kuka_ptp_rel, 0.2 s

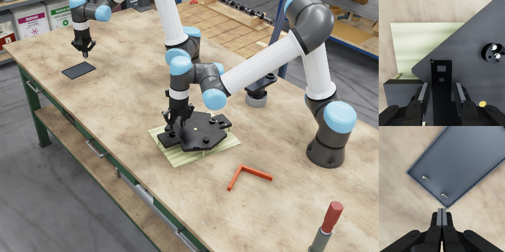R joints -58 18 115 133 91 71, 442 -792 59, -1 -1 -100, 77 -63 0, 0. L joints 35 23 103 127 89 -68, 460 -35 83, -1 -3 -100, -97 23 0, 37. Camera 1241 849 1063, -53 -55 -64, -74 67 4

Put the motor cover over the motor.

R: GRIP(0.1)
L: PTP_REL {A1 -0.20, A2 -0.36, A3 -0.36, A4 -0.96, A5 0.08, A6 -0.20}
L: GRIP(32.8)
